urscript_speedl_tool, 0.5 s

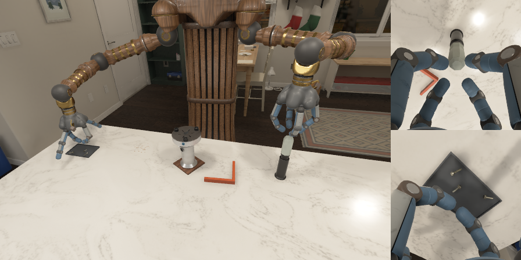R -634 615 901, 0 100 0, -95 0 30, 8, tips 0 -14 163, 146 0 158, 0 14 162, -146 0 157. L 343 430 668, 0 100 0, 98 0 -19, 41, tips 0 33 176, 29 0 174, 0 -28 174, -28 0 174. Base. Camera 1434, -2 53 85, 100 5 0

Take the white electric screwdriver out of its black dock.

speedl(in_tool([0.000, 0.000, 0.000, 0.00, 0.00, 0.00]), a=5) # right
rq_move(244) # right
set_thumb([0.000, 0.000, 0.000]) # right
set_index([0.000, 0.000, 0.000]) # right
set_middle([0.000, 0.000, 0.000]) # right
set_ring([0.000, 0.000, 0.000]) # right
speedl(in_tool([0.000, 0.000, 0.001, 0.00, 0.00, 0.00]), a=5) # left
rq_move(174) # left
set_thumb([0.000, 0.000, 0.000]) # left
set_index([0.000, 0.000, 0.000]) # left
set_middle([0.000, 0.000, 0.000]) # left
set_ring([0.000, 0.000, 0.000]) # left
set_base([0.000, 0.000, 0.000])
